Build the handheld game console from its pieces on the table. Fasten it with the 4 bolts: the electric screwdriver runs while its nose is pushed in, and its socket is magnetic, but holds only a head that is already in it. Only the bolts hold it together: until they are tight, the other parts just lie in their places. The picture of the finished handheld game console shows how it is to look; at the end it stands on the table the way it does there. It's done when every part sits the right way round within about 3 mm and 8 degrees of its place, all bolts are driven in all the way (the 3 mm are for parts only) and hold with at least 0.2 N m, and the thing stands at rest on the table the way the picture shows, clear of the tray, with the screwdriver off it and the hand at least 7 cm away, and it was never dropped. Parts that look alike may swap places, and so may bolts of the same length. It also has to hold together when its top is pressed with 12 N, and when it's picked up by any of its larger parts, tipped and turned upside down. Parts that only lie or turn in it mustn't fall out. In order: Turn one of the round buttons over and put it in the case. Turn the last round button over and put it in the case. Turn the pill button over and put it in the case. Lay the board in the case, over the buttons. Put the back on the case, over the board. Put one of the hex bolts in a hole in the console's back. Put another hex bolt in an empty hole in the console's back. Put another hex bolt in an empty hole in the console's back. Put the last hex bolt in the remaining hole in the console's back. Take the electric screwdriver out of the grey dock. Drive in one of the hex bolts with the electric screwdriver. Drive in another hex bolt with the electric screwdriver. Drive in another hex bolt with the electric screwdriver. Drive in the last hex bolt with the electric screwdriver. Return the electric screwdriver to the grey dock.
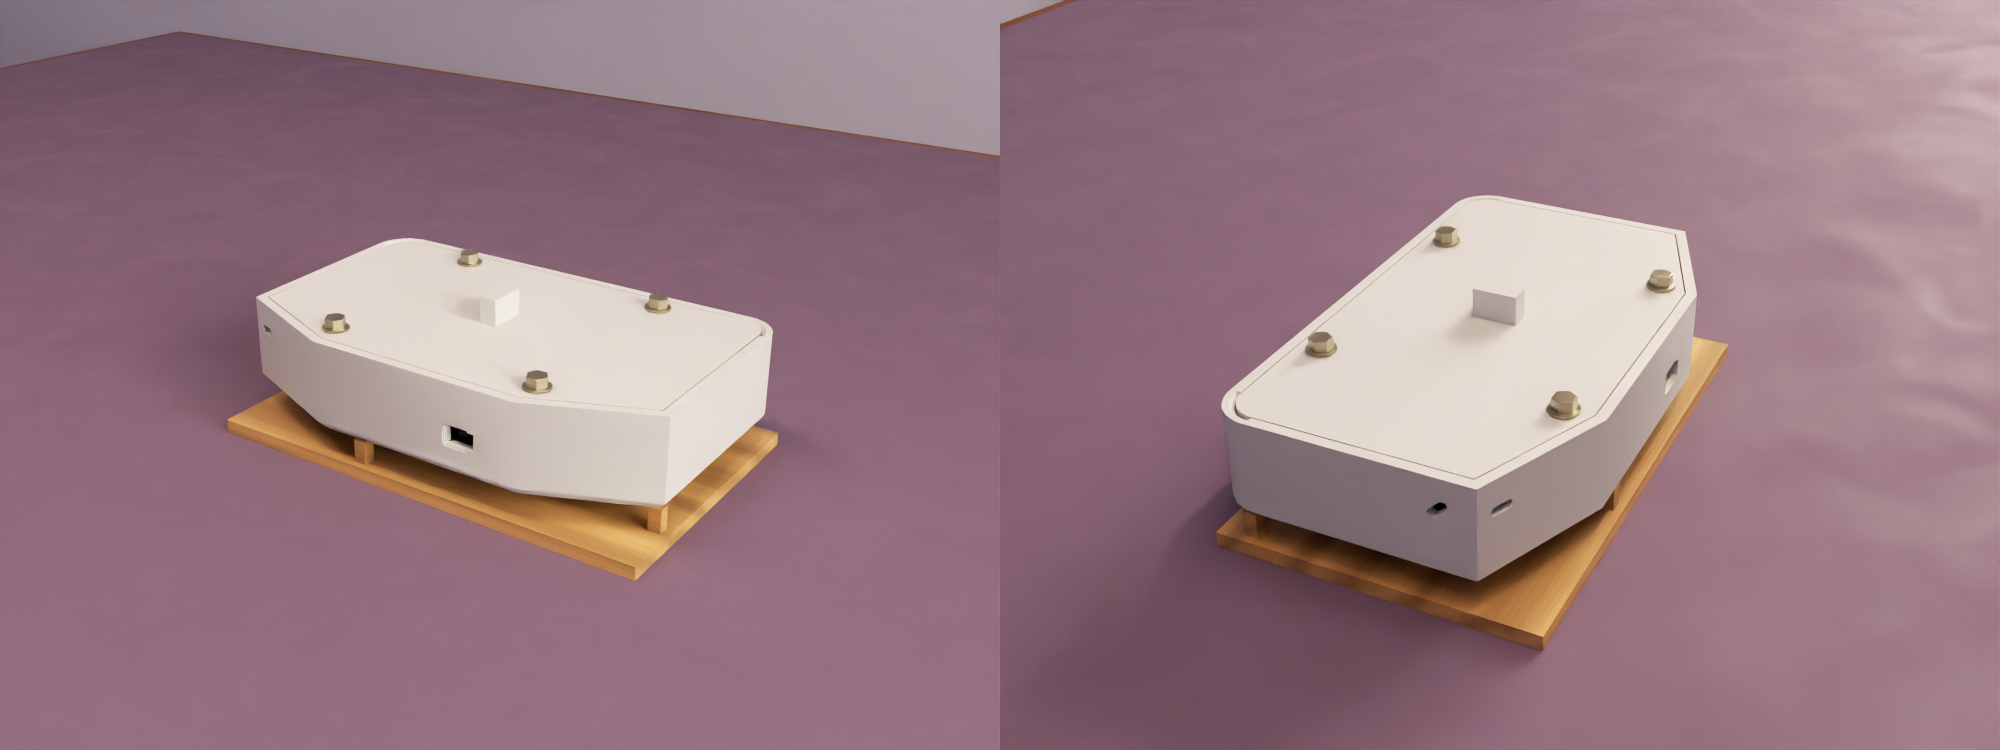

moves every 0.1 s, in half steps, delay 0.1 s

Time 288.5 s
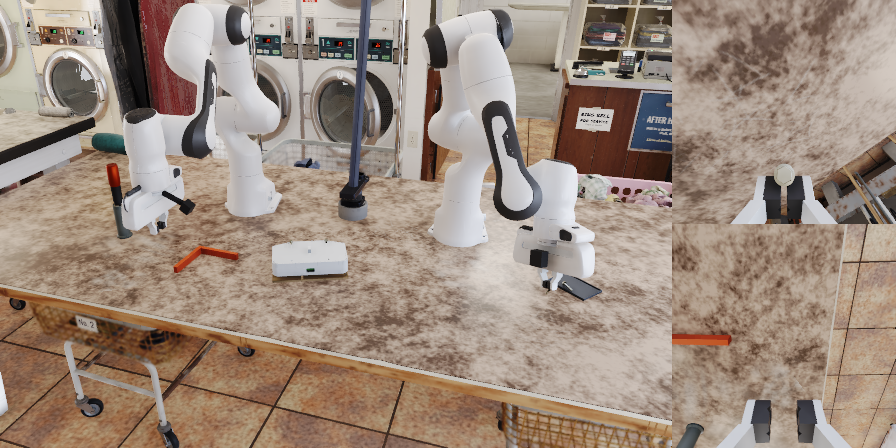C527 R391656560500600500466500406017e416547661 L620677521495596471537475410004e580549602

L408484452504566494500
L409488460505566496500
L414488469502562499500e486502503
L417488475500560500500
L410488481500562500500
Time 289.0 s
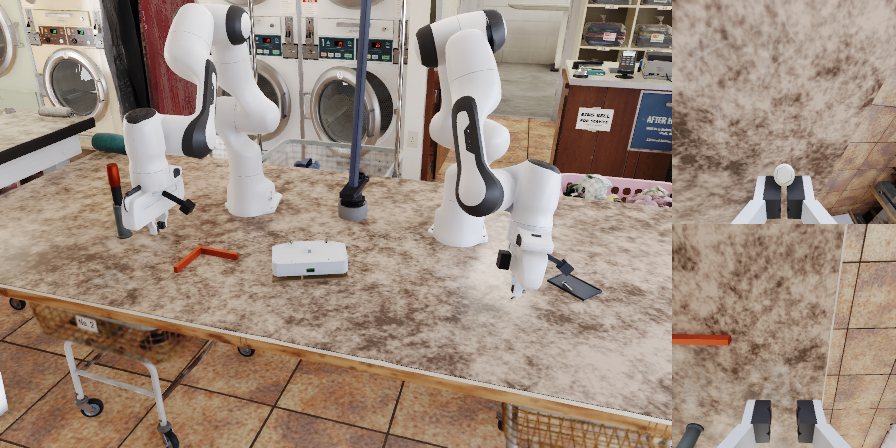C527 R391656560500600500466500406017e416547661 L596673511484597481478478405004e576549603

L399490485499566503500
L395490491497568503500
L395490497496568506500
L394488502494568506500
L394488506492566507500
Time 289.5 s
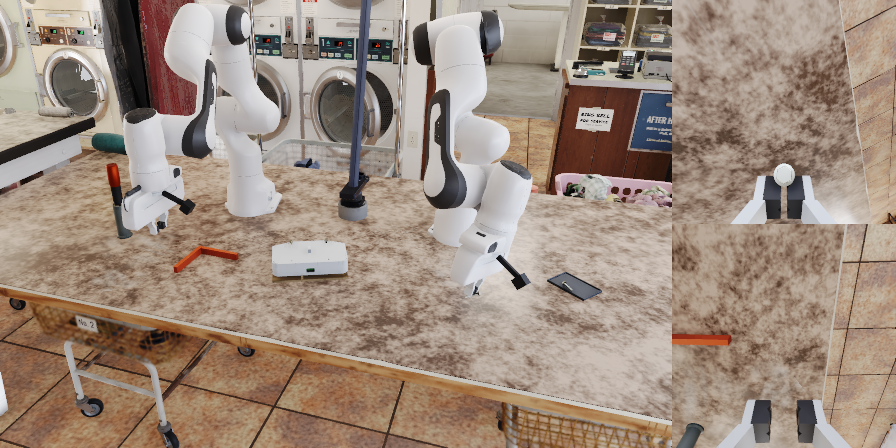C527 R391656560500600500466500406017e416547661 L569671509473596492427474437004e574549605

L392490513491566510500
L392492518490566512500
L400492523490562512500e485502505
L408490527490558512500
L411492530488556513500
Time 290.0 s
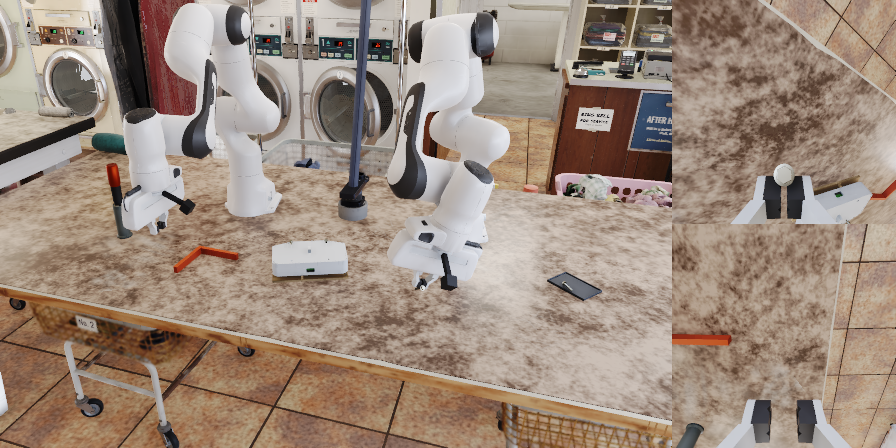C527 R391656560500600500466500406017e416547661 L543668514463593501408464486004e572549606

L410494534484558514500
L407496544483560517500
L406496551481562518500
L408498557480562520500
L410496562478562521500
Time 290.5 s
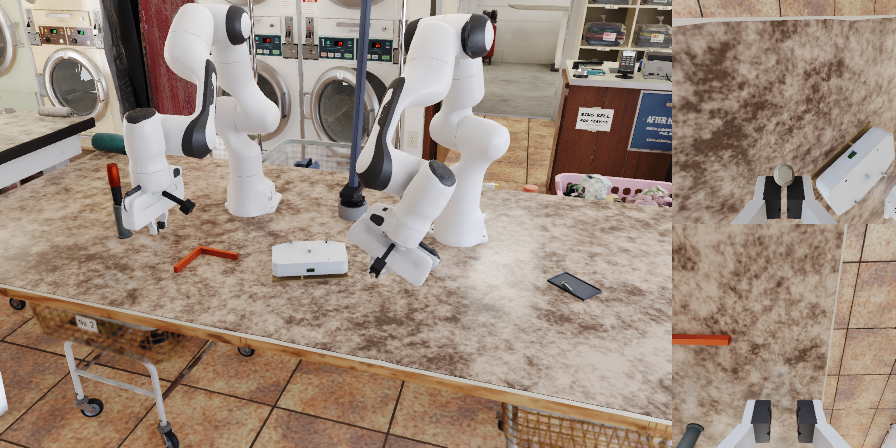C527 R391656560500600500466500406017e416547661 L516667527453587511426453549004e569549608

L418496568477560523500
L420496573477558523500
L424498578475558526500
L424500583473558527500
L427502588472556527500
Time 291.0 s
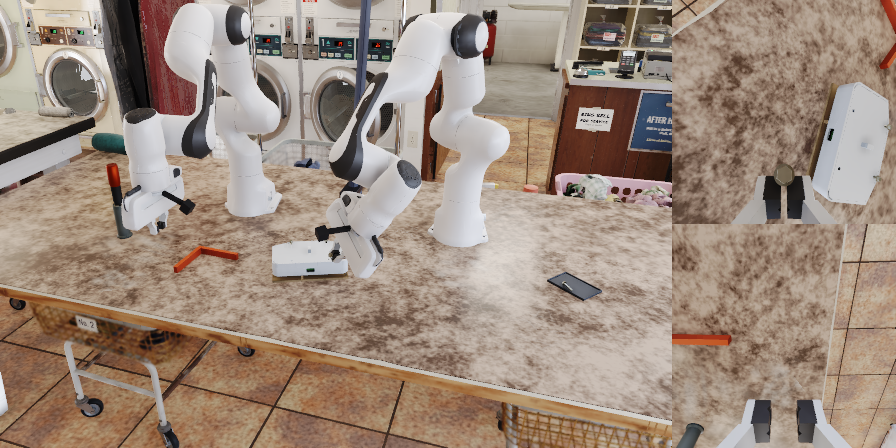C527 R391656560500600500466500406017e416547661 L495666547443579521476459588004e568548612

L429504592470554530500
L431502593470552530500e482500521
L434502588470550530500
L441502579472544527500
L453506566475536526500
